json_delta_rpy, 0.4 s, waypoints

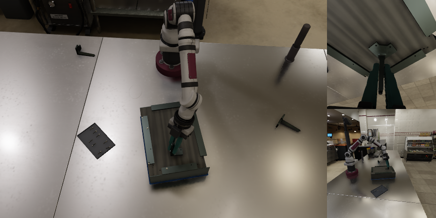R 528 32 129, 28 -19 -94, 57 82 0, 11. Camera 981 36 1108, -54 -5 -84, -8 100 0

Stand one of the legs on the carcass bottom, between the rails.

{"arm": {"position": {"x": 13.4, "y": -6.7, "z": 31.5}, "rotation": {"roll": 0.0, "pitch": 0.0, "yaw": 0.2}, "grip": 0.00}}
